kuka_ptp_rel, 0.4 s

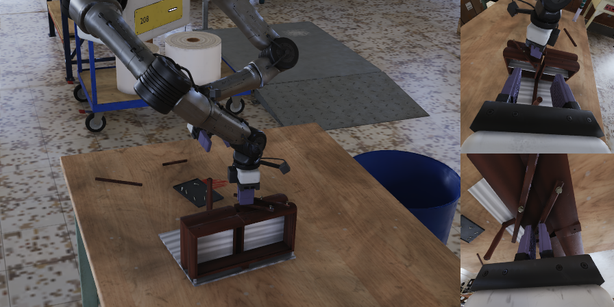R joints 74 22 -123 89 72 -52 -146, 459 -110 183, 0 0 -100, 70 -71 0, 10. L joints 44 21 -117 118 -39 -83 -83, 312 -29 273, 83 -43 -36, -46 -89 0, 54. Torso joints 583. Base. Camera 1321 -1507 1174, -49 74 -46, 83 56 2

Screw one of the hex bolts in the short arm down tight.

R: PTP_REL {A1 1.51, A2 -0.95, A3 -2.53, A4 0.15, A5 1.06, A6 1.84, A7 -14.95}
R: GRIP(0.0)
L: PTP_REL {A1 -0.01, A2 0.01, A3 -0.01, A4 0.07, A5 0.00, A6 -0.05, A7 -0.04}
